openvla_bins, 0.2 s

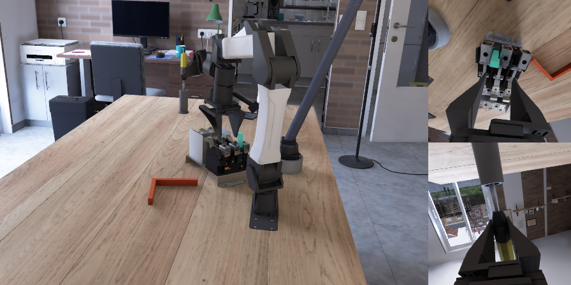R -127 -302 1967, -97 22 2, 6 35 -94, 30. L 41 -23 1296, -8 91 41, -85 16 -50, 53. Camera 1302, 3 -94 -33

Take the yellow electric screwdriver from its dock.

129 114 122 127 128 128 68 127 120 129 133 134 130 179
